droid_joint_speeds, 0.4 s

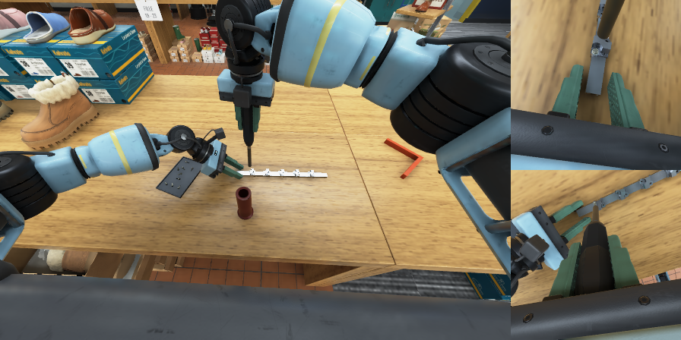R joints 128 0 -87 63 -84 97 74, 562 39 969, -1 0 -100, -17 -98 0, 27. L joints 101 38 -90 85 -62 45 -63, 557 77 778, 1 -74 -67, -100 -2 0, 28. Torso joints 360. Base. Camera 205 4 1253, 60 3 -80, 5 -100 0

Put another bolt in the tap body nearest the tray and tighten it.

[0.23, 0.06, 0.14, -0.01, 0.14, 0.24, -0.01, 1.00, 0.29, 0.06, -0.14, 0.17, -0.12, 0.08, 0.60, 0.77, 0.000, 0.000, 0.000, 0.000]
